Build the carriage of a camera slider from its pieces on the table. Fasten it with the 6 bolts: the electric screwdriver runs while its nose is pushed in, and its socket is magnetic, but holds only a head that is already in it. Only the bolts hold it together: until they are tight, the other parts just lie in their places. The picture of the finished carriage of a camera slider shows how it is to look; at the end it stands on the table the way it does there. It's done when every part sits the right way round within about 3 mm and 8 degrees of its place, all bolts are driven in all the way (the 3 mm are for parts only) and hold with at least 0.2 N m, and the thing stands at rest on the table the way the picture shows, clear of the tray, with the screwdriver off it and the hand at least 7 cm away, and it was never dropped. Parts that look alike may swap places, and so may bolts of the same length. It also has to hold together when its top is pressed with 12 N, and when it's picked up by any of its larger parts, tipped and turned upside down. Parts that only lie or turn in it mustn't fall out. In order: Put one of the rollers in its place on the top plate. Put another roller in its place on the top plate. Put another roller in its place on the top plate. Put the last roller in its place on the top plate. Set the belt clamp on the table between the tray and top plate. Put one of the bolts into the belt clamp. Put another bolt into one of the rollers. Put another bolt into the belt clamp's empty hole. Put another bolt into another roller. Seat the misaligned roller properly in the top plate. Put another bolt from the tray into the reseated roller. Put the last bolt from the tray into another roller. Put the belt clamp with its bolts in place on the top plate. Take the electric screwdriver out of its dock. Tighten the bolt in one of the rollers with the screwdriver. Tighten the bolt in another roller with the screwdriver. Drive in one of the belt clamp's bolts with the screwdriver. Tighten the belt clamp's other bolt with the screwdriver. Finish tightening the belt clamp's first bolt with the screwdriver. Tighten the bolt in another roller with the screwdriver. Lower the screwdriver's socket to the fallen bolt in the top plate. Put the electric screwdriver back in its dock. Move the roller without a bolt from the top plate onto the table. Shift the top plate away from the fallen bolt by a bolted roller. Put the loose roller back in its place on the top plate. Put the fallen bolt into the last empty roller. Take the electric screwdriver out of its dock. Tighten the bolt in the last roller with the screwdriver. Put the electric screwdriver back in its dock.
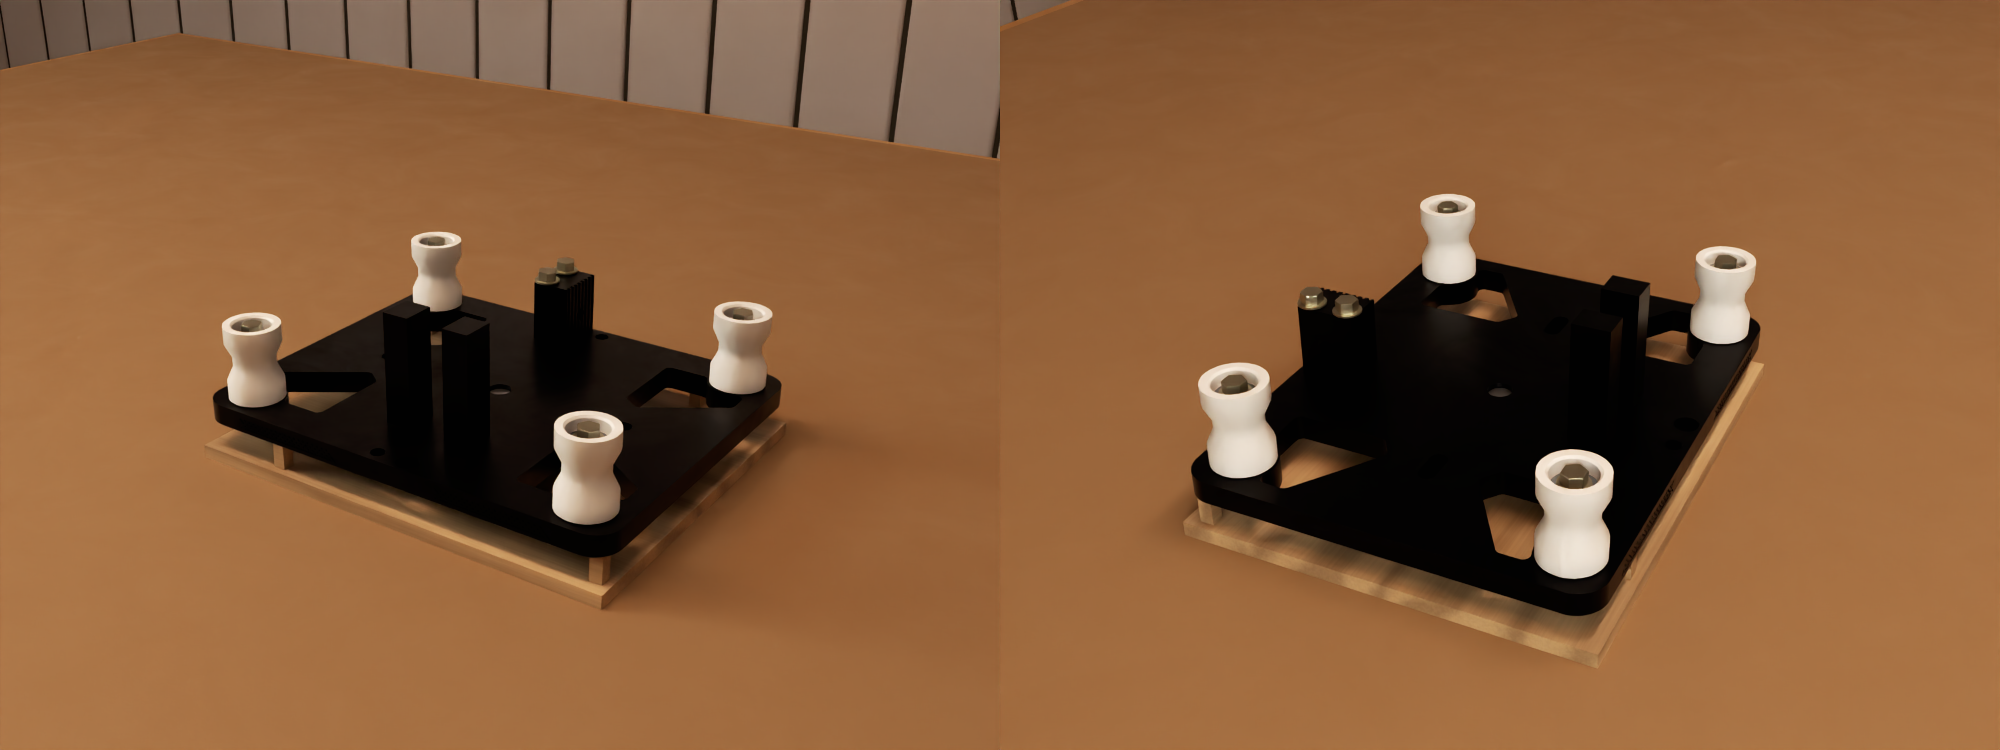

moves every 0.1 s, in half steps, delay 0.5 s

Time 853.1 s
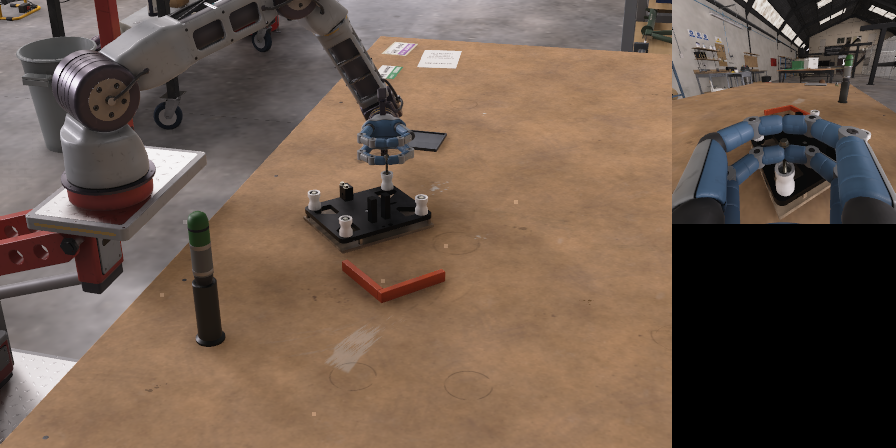C528 R517709716501500400400500499000t519493629i518505629m482507630r482493630e470632747

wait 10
R501504502
R501506502
hold
hold
hold
hold
hold
hold
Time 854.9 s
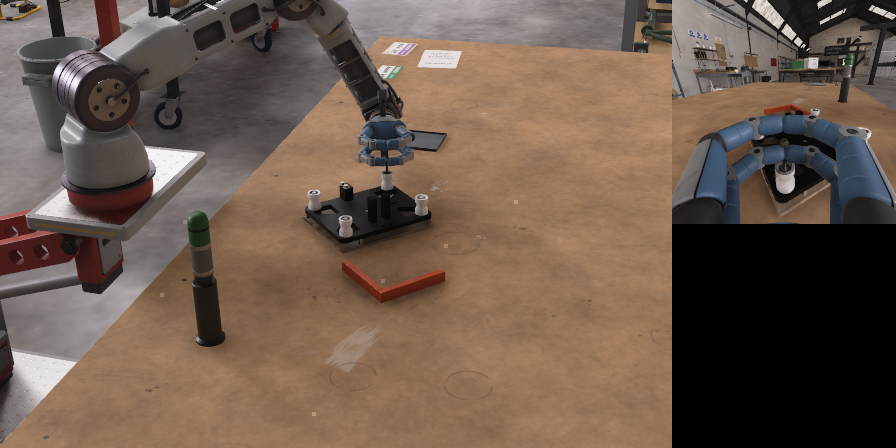C528 R517709716501500400400500499000t519493629i518505629m482507630r482493630e470633747

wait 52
R500502500t500504498i500494497m500492495r500509495
R500506500t500503499i500495498m500493496r500507496
R499512498i500496498
R500512500t500502499m500494497r500506497
R500510500i500496498
R501506502t500501499i500498499m500496498r500504498
R499504504t500499500i500502500m500500499r500500499
Rt500496501i500506501m500504500r500496500
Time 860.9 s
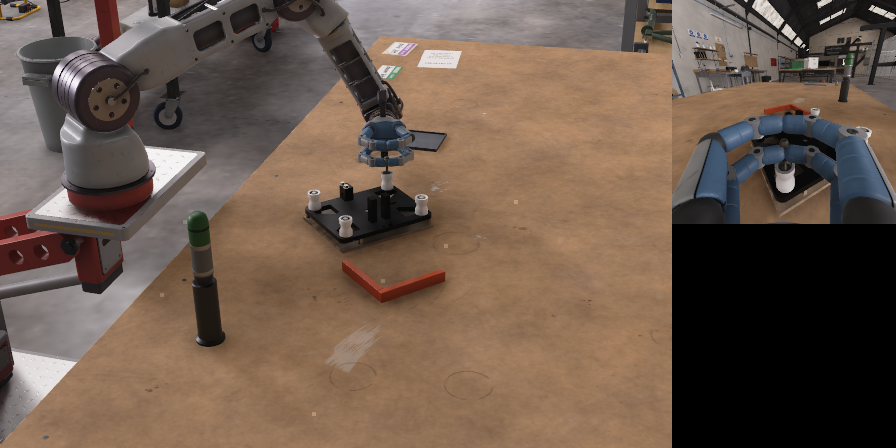C528 R517710716501500400400500499000t519493629i518505629m482507630r482493630e470634747

Rm500505500r500495500
hold
Rr500498500
Rt500498500i500502500m500502500r500498500
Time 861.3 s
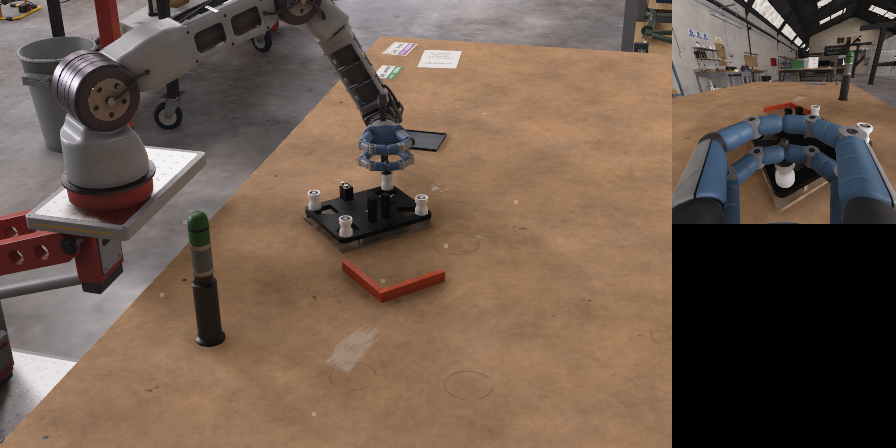C528 R517712716501500400400500499000t519493630i518505630m482507630r482493630e470636748

Ri500502500
hold
Rt500499500i500502500m500501500r500499500
Rt500498500i500502500m500502500r500498500
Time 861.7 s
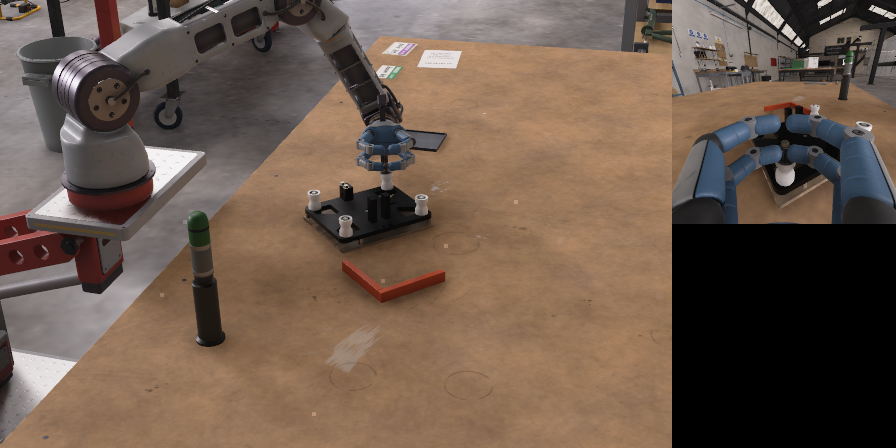C528 R517712717501500400400500499005t519489631i518511630m482511630r482489630e470636748

Ri500502500
hold
Rt500499500i500502500m500501500r500499500
R502498499t500498500i500502500m500502500r500498500
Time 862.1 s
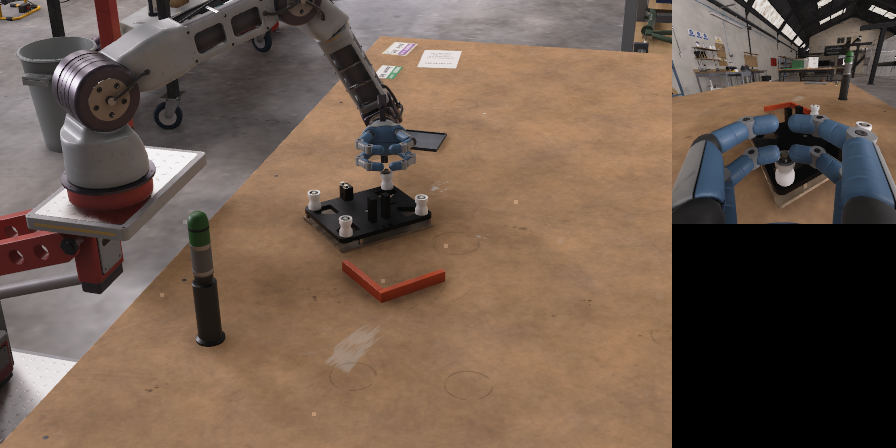C528 R517712717501500400400500499009t519487630i518512631m482513630r482487630e470636748

hold
R502498499
hold
hold
hold
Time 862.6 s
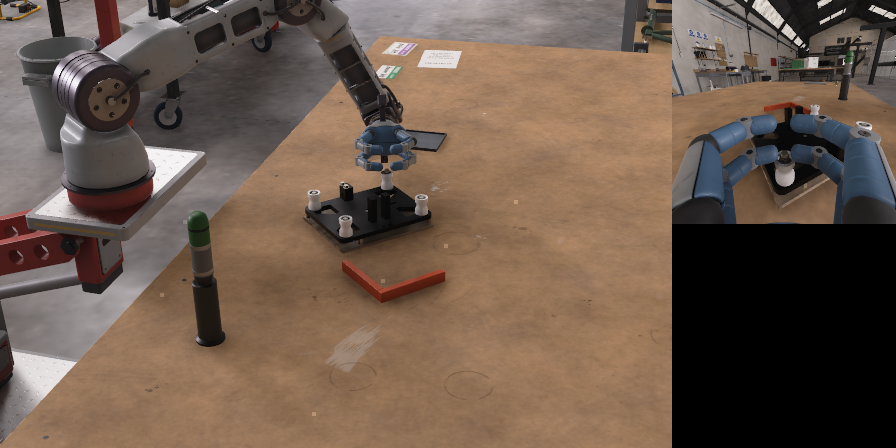C528 R517712717501500400400500499013t519485630i518515631m482515630r482485630e470636748

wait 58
R500498500
R500486500
R500472500
R500476500
R500490500
hold
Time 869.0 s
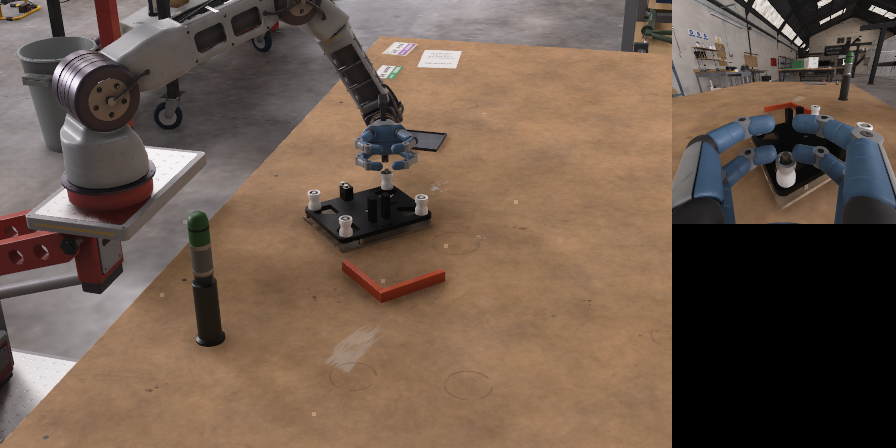C528 R517712717501500400400500499016t519484630i518516631m482516630r482484630e470635747

hold
hold
hold
hold
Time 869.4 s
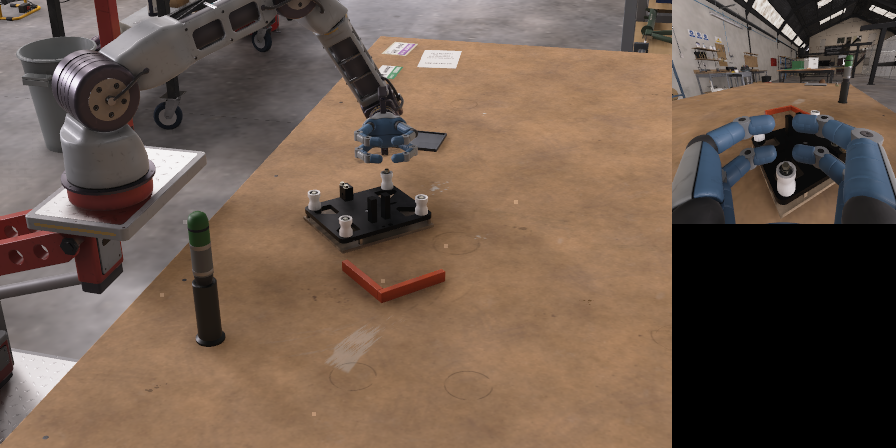C528 R517708717501500400400500499016t519484630i518516631m482516630r482484630e470632747

Rt500499501i500501501m500501501r500499501
Rt500492507i500508507m500508507r500492507
Rt500474516i500527516m500526516r500474516
Rt500457516i500541516m500541516r500459516
Rt500456510i500545510m500545510r500455510
Rt500468501i500531502
Rt500482498i500520498m500520498r500480498
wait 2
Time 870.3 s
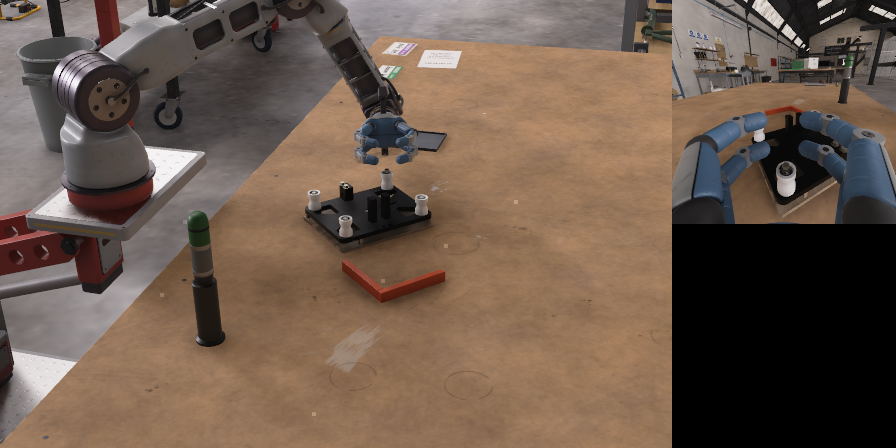C528 R517708717501500400400500499062t519460646i518539646m482538645r482462645e470632747

hold
hold
hold
R500496500t500503500i500499500m500499500r500501500
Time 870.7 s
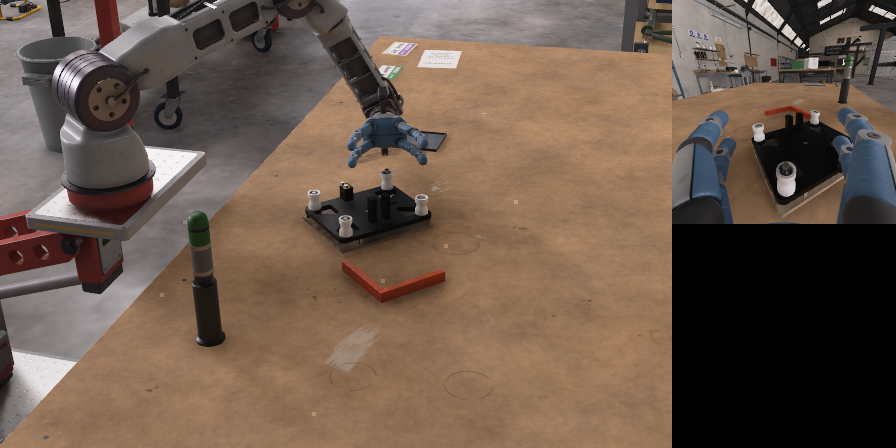C528 R517708717501500400400500499126t519427647i518572647m482572647r482428647e470632747

R497482497t500506500i500495500m500495500r500505500
R492466488502502499500t500509500i500492500m500492500r500508500
R480454465504506494500t500510500i500490500m500490500r500510500
R466454442508510491500t500510500i500490500m500489500r500510500
R459458429514516485500t500507500i500490500m500489500r500511500
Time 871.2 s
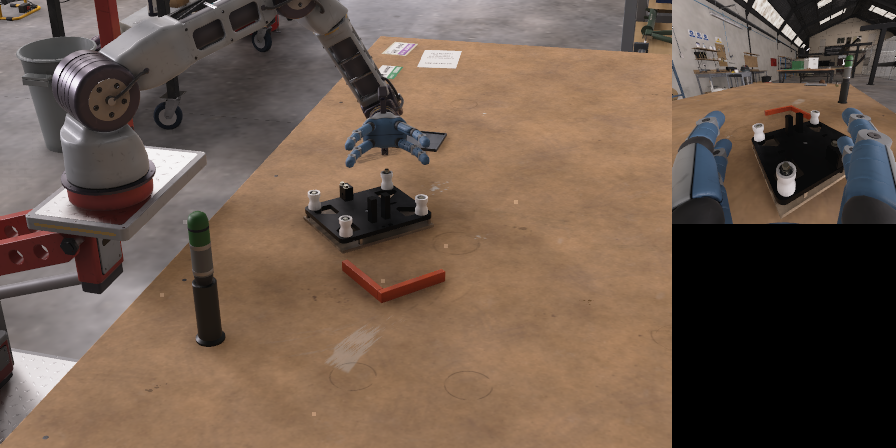C528 R517708717501500400400500499126t519426647i518574647m482573647r482427647e470632747

R459466427518520479500t500506500i500490500m500489500r500511500
R459472427521524476500t500505500i500490500m500489500r500511500
R458476432524526477500t500506500i500490500m500489500r500510500
R459476434524526477500t500506500i500490500m500489500r500511500
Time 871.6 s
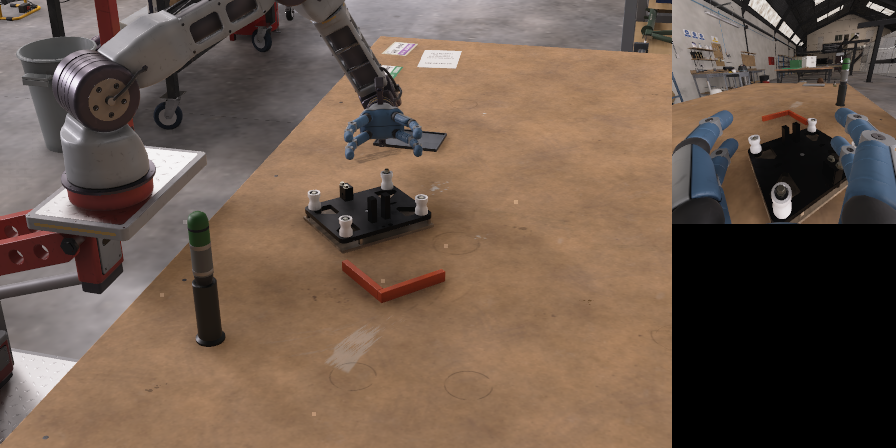C528 R513700710498503400400504502108t519438647i518562647m482562647r482438647e468621742

R457476434521524476500t500507500i500490500m500489500r500511500
R456474432521524476500t500508500i500489500m500489500r500511500
R455474431522524478500t500509500i500489500m500488500r500511500
R457478428522524478500t500509500i500489500m500495500r500505500
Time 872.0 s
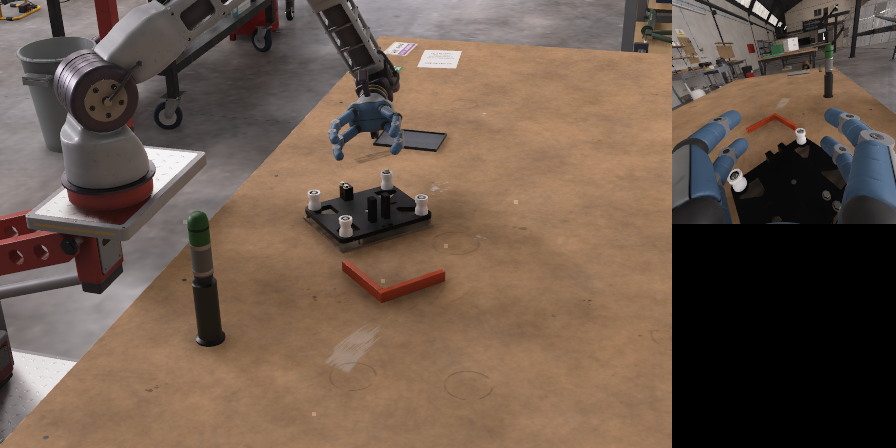C528 R504694695484519403403518519089t519446647i518551647m482549647r482450647e466605731

R457482430521524476500t500508500i500495500m500495500r500505500
R457480430521524476500t500509500i500495500r500504500
R455478431522524478500t500505500
R455474429522524478500t500505500
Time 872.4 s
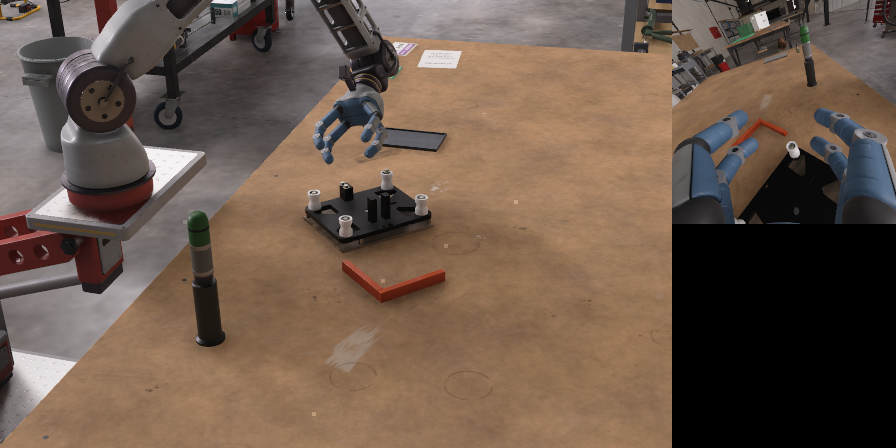C528 R494689681473538411412529539067t519455647i518539647m482536647r482463647e459590717

R455474431521524476500t500503499i500495499m500495499r500505499
R455476431521524476500t500508498i500489497m500489497r500511497
R454478433522524478500t500502500i500501500m500500499r500500499
R456478432522524478500m500503500r500497500
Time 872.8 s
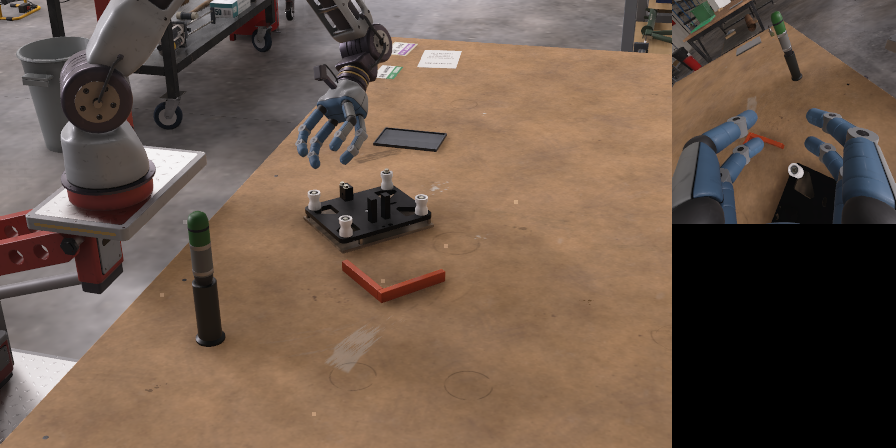C528 R485686667467556424426535558051t519465647i518532647m482532647r482468647e449577702

R456478432521524476500i500506501
R457478430521522476500m500503501
R457476430521522476500
R455478431521524476500
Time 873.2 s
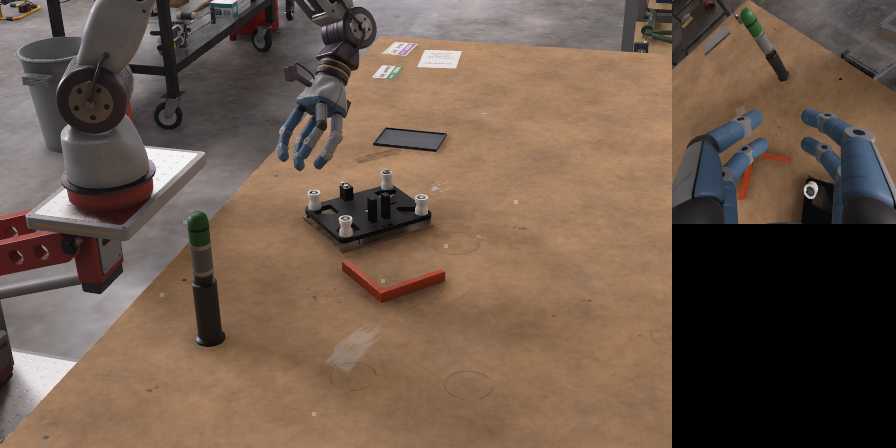C528 R476681653466572440444535575037t519471646i518525646m482525645r482475645e434566690

R454476431521524476500
R455476431522524478500
R457476430522524478500
R459478427521522476500
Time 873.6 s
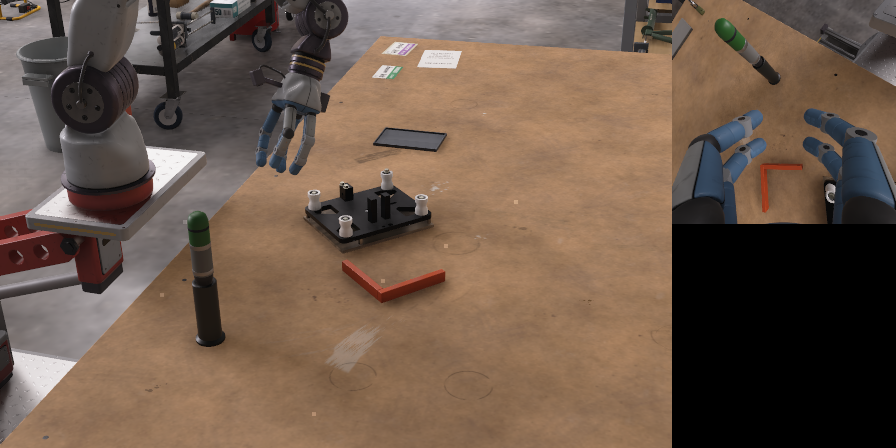C528 R467677639471586458463530588045t519469647i518530647m482531646r482470646e417560681

R454478427520522477500
R452480426520524478500
R450482426520522478500
R449484424517518482500
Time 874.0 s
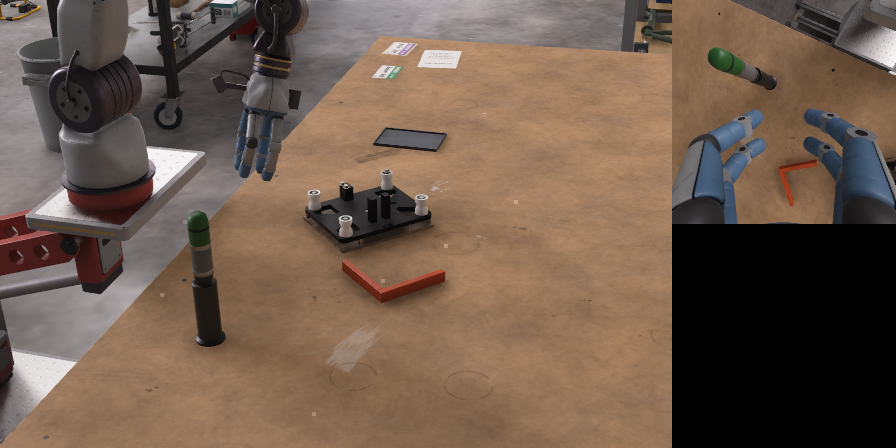C528 R458673625480595477483519597045t519469647i518531647m482531647r482470646e405557678

R449490429511512488500
R460506444504508494500
R475520462
R489518480500500500500
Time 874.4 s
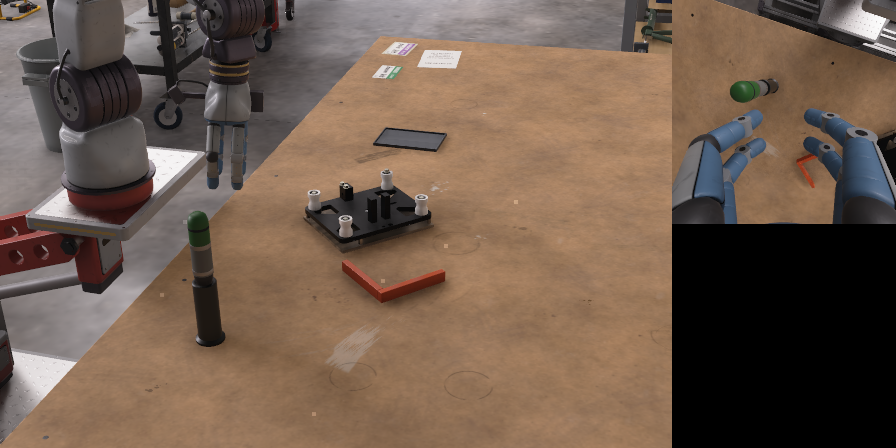C528 R449669610494600495502506600045t519469647i518531647m482531647r482470646e399556674

R496508493
hold
hold
hold
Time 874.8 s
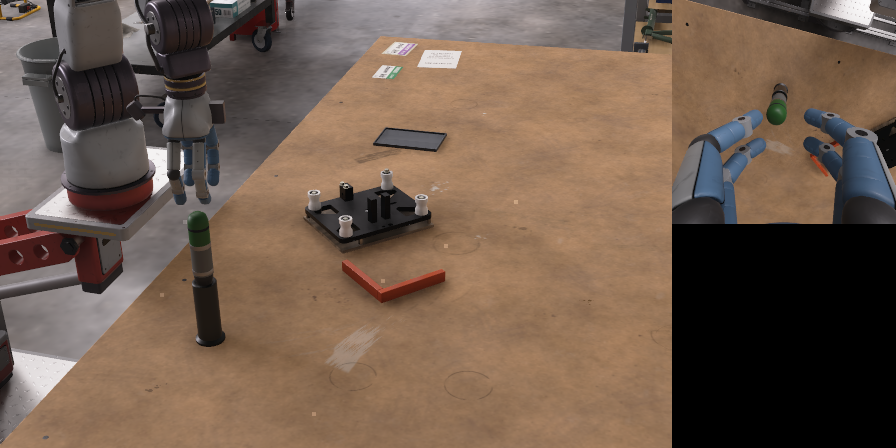C528 R440669599500600500508500600045t519469647i518531647m482531647r482470646e398558668

hold
hold
hold
hold
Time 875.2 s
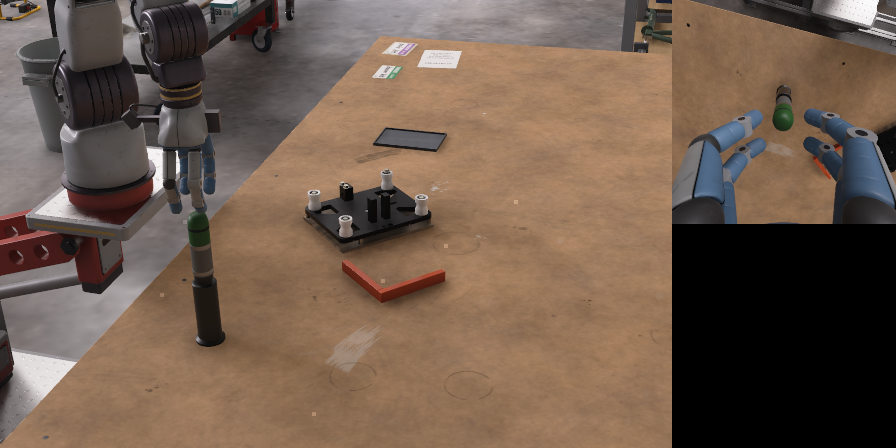C528 R440670598500600500508500600045t519469647i518531647m482531647r482470646e399558667

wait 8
R501508497
R503526497
R503548497
R501566497
R499578498
R499584498
R501578497
R502566499
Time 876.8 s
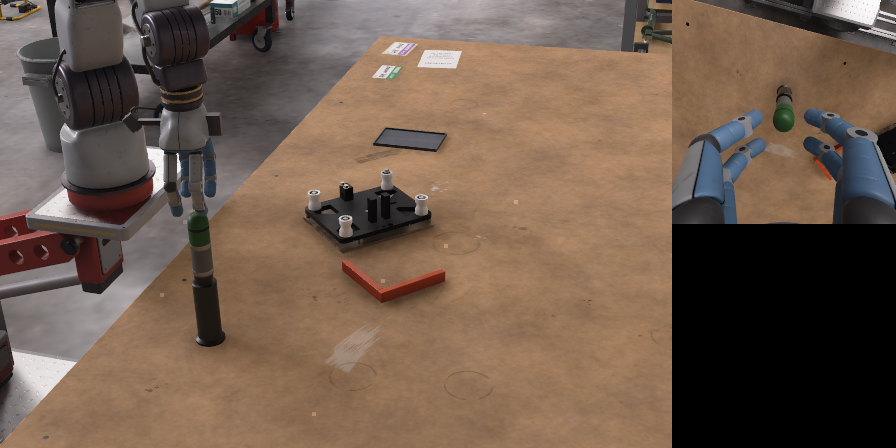C528 R440674598500600500508500600045t519469647i518531647m482531647r482470646e400559664

R503552503
R503540503
R501528504
hold
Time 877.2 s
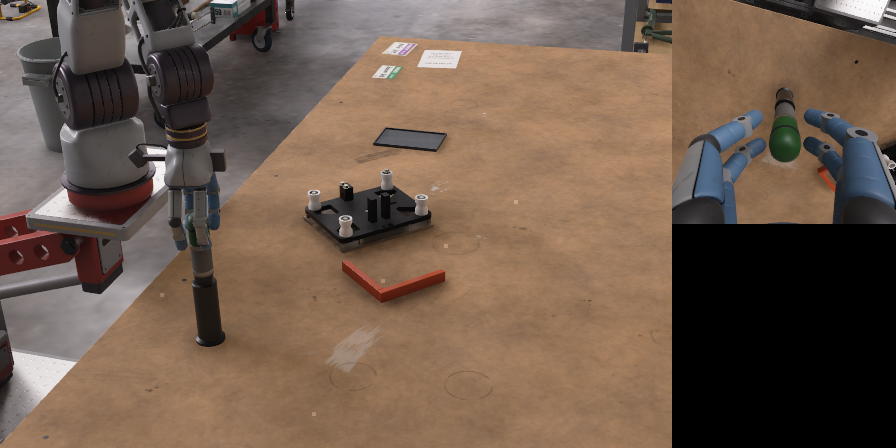C528 R440690597500600500508500600045t519469647i518531647m482531647r482470646e406563654

R498504501
Rt500503500i500497500m500497500r500502501
Rt500505500i500495500m500495500r500504501
Rt500505500m500495500
